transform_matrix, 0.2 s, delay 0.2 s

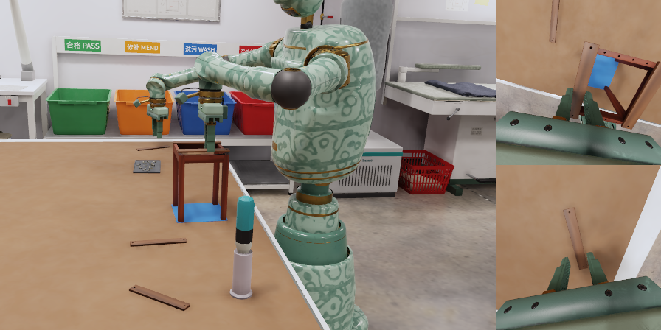R 516 -533 59, 0 -1 -100, 39 -92 0, 33. L 407 260 217, 0 7 -100, 5 -100 -7, 22. Base. Camera 604 1670 588, -20 -94 -28, -98 20 5
right matrix: 0.922 0.388 0.001 0.516 0.388 -0.922 -0.005 -0.533 -0.002 0.005 -1.000 0.059; gripper: 0.033
left matrix: 0.999 0.050 -0.003 0.407 0.050 -0.996 0.067 0.260 0.001 -0.067 -0.998 0.217; gripper: 0.022
base: 0.000 0.000 0.000

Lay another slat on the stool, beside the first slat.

right matrix: 0.922 0.388 0.001 0.516 0.388 -0.922 -0.005 -0.533 -0.001 0.005 -1.000 0.059
left matrix: 0.999 0.050 -0.005 0.407 0.050 -0.996 0.072 0.260 -0.001 -0.073 -0.997 0.212; gripper: 0.016
